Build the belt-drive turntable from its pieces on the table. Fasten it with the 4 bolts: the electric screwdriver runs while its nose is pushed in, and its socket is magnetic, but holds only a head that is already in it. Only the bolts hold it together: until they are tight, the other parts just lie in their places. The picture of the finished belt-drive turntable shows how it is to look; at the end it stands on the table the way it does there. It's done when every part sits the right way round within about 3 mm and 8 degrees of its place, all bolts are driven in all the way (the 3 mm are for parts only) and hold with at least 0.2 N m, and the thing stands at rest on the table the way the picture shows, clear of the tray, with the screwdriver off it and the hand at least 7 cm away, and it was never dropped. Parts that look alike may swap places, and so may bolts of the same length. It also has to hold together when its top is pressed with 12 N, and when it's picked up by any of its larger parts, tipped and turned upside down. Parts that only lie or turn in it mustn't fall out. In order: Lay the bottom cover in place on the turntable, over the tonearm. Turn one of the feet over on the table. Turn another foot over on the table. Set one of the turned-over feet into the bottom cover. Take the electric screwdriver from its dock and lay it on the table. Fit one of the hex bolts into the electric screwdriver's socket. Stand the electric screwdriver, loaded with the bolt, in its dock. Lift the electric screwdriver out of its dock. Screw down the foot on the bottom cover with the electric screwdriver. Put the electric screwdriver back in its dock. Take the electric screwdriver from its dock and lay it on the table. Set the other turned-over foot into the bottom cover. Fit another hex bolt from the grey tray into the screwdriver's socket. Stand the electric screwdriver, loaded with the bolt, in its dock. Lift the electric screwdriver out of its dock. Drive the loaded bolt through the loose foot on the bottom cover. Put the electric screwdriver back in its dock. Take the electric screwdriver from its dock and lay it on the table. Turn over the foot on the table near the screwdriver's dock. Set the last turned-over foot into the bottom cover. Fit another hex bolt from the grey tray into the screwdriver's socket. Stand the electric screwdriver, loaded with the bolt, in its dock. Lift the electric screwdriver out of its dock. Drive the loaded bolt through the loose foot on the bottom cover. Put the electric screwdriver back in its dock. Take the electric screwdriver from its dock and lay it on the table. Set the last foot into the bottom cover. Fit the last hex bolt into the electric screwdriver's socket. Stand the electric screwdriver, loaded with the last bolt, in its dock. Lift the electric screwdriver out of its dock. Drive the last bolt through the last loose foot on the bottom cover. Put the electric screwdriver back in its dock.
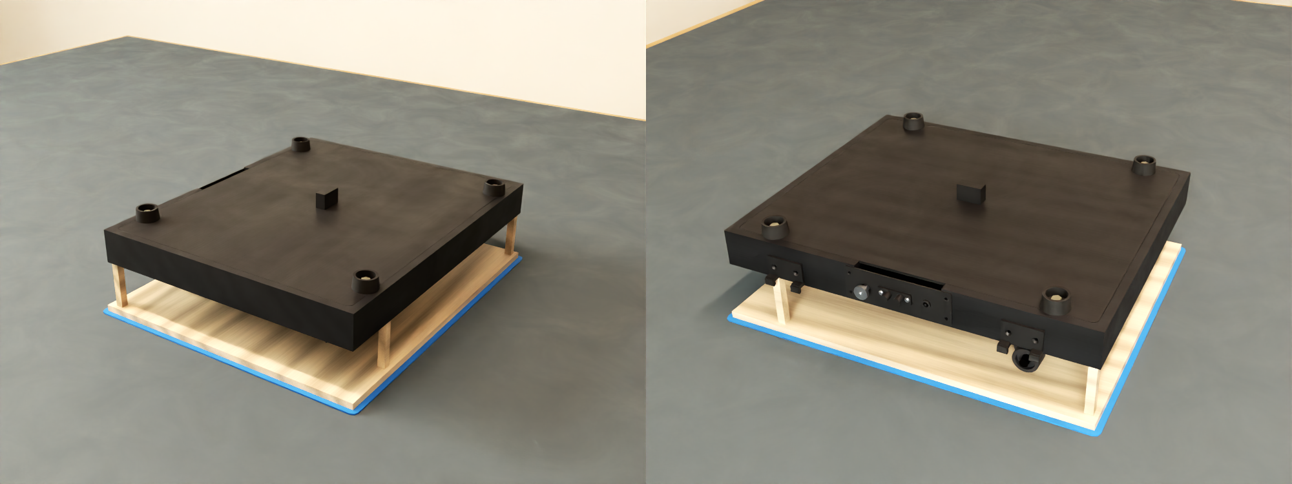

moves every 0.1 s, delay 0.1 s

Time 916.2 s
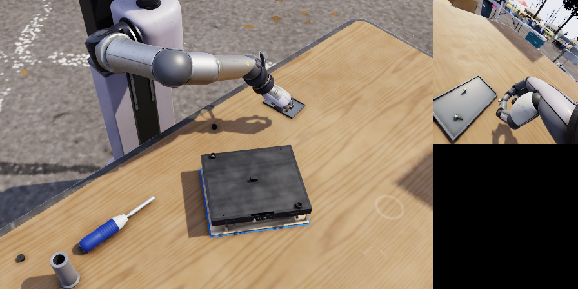C550 R554744493511595528586505450000t515533590i516543592m506537556r492535550e478667449

Ri501497498
hold
hold
hold
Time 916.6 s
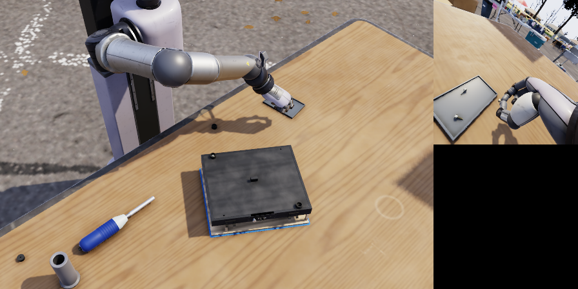C550 R554744493511595528586505450000t515533590i516543592m506537556r492535550e478667449

hold
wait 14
Rt501502500
hold
hold
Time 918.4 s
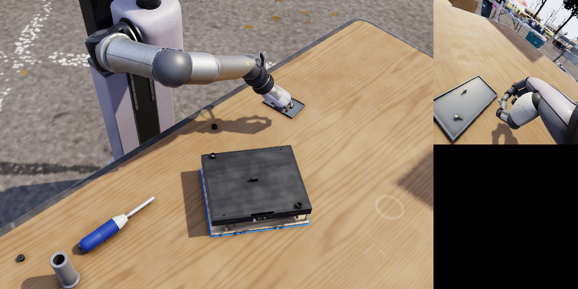C550 R554744493511595528586505450000t515533590i516543592m506537556r492535550e478667449

Rt500503499i500497498
hold
hold
hold
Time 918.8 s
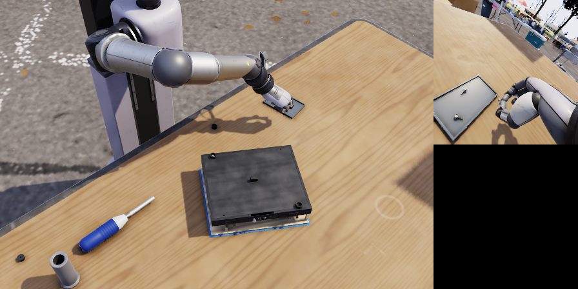C550 R554744493511595528586505450000t515532591i516543591m506537556r492535550e478667449

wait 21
Rt500504498
hold
hold
hold
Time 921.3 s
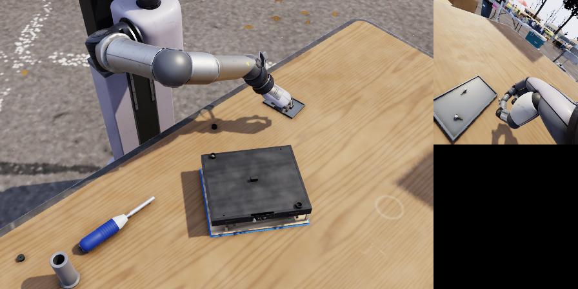C550 R554744493511595528586505450000t515533591i516543591m506537556r492535550e478667449

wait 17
Ri501498499
hold
hold
hold
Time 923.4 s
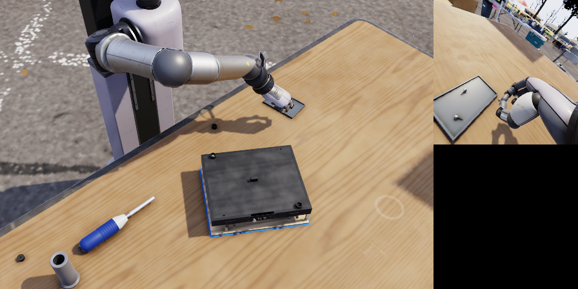C550 R554744493511595528586505450000t515533591i517543592m506537556r492535550e478667449

hold
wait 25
R498495499500499500500
R496489497500496499500
R492478493499492499500
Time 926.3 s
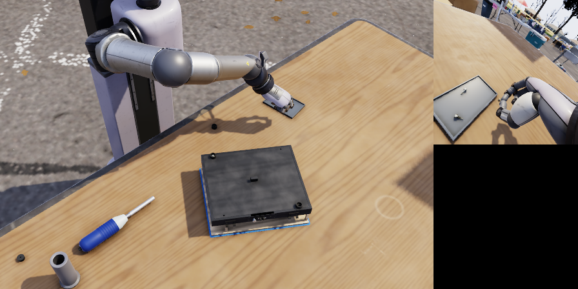C550 R554743493510595528587505451000t515533591i517543592m506537556r492535550e477666448

R488466490499488498500
R482458486499484498500
R477454482499480497500t501504498
R473459478500477497500e449483478
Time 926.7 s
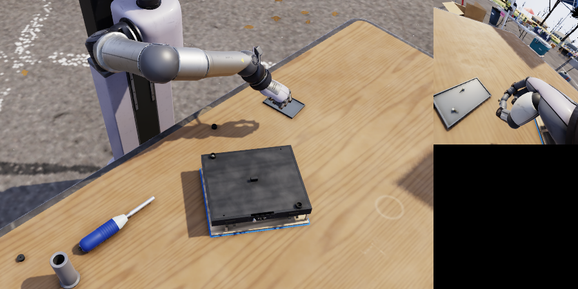C550 R549732489508595529593503464000t515533591i517544592m506537556r492535550e468659444

R470469475500474498500
R467481472501473499500
R466490470501473499500
R465495469501472500500
